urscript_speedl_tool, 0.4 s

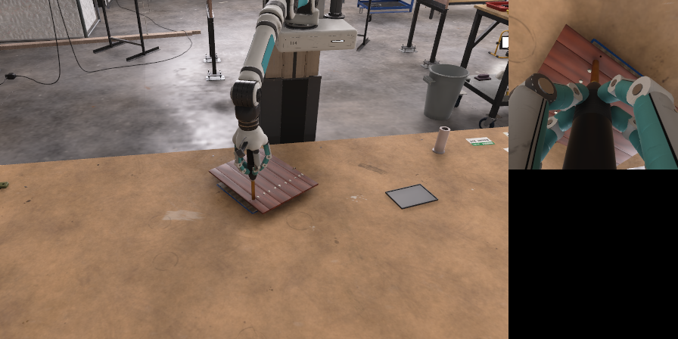R -7 699 1045, 6 100 4, -36 -1 93, 27, tips 0 -21 146, 20 -6 146, 12 17 146, -12 18 146, -20 -7 146. Base. Camera 864, 0 56 83, 100 0 0

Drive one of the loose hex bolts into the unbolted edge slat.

speedl(in_tool([0.000, 0.000, 0.000, 0.00, 0.00, 0.00]), a=5)
rq_move(235)
set_thumb([0.000, 0.000, 0.000])
set_index([0.000, 0.000, 0.000])
set_middle([0.000, 0.000, 0.000])
set_ring([0.000, 0.000, 0.000])
set_little([0.000, 0.000, 0.000])
set_base([0.000, 0.001, 0.002])
